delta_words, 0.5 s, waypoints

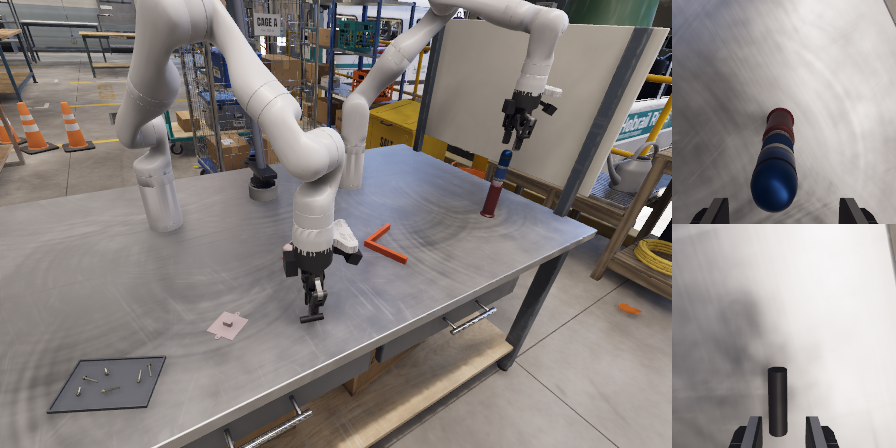R -22 490 510, 0 100 0, 29 0 -96, 26. L 559 289 1027, 0 100 0, 3 0 -100, 63. Camera 554, 3 52 86, 100 -6 0

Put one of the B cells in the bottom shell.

R right 2 down 32 away 6 tipaway 0 close 1
